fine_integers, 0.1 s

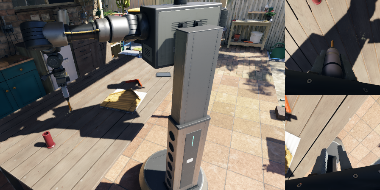R 451 -171 237, 0 0 -100, 0 -100 0, 25. L 263 626 257, 0 0 -100, 100 5 0, 32. Base. Camera -753 518 767, 80 -30 -51, -38 -93 -4
45059,-17102,23692,31398,2,19,2547,26290,62573,25742,21597,22755,-1,3219,0,0,0

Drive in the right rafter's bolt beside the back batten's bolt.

45075,-17098,23680,31404,1,11,2547,29650,58583,25220,21594,22730,-25,18,3,0,-2
